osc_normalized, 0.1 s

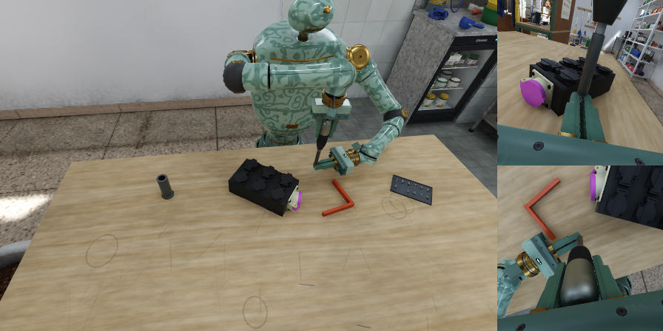R 481 4 259, 1 0 -100, -16 -99 -1, 34. L 481 13 101, 9 -99 -10, -100 -9 0, 4. Base. Camera 1116 -328 797, -69 8 -72, 12 99 1

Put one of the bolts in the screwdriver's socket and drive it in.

[0.000, 0.000, 0.000, 0.000, 0.000, 0.000, 0.56, 0.000, 0.000, 0.000, 0.000, 0.000, 0.000, 0.92, 0.000, 0.000, 0.000]
